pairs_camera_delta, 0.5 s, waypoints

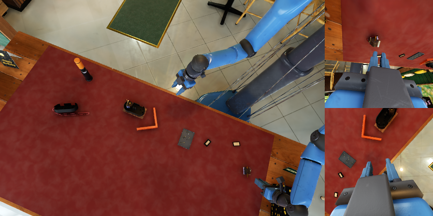R 79 -102 996, -40 44 81, -47 -85 24, 40. L 520 398 983, -21 -15 97, -96 -14 -23, 12. Base. Camera 1154, 7 -31 -95

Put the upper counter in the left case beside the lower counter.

R: position x=-5 y=+21 z=+65 | L: position x=-2 y=+26 z=+74 rotation rx=-0.1 ry=+0.4 rz=+1.2 grip=+1 | base forward=+0 left=+0 turn_left=+0.0
